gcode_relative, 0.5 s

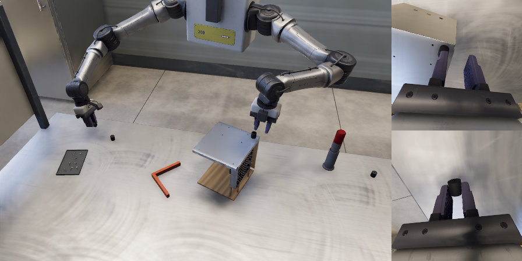R 578 -409 49, 6 24 -97, 98 16 10, 19. L 484 377 242, -1 -2 -100, 0 100 -2, 31. Base. Camera 1382 562 960, -68 -35 -64, -45 89 -1

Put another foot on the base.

T1 G91 G1 X11.0 Y68.6 Z23.2 A-1.2 B-13.9 C14.3 S0.0
T2 G91 G1 X-30.5 Y109.6 Z-11.2 A-2.4 B1.5 C0.0 S34.6
